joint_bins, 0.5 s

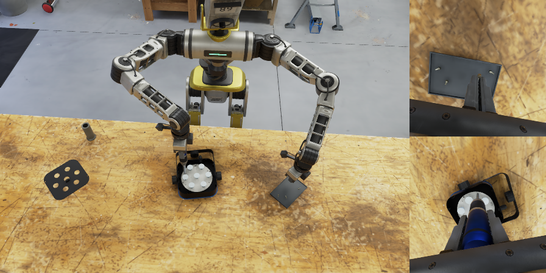R joints 106 28 -112 89 -75 76 -32, 482 -119 202, 0 0 -100, -100 0 0, 34. L joints 89 50 -119 71 -74 63 -118, 491 356 52, -5 -8 -100, -71 70 -2, 2. Torso joints 413. Base. Camera 1158 27 1245, -59 -5 -81, -8 100 0

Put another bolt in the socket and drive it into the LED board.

127 128 128 128 127 127 129 55 131 115 150 100 197 187 113 1 130 128 128 128
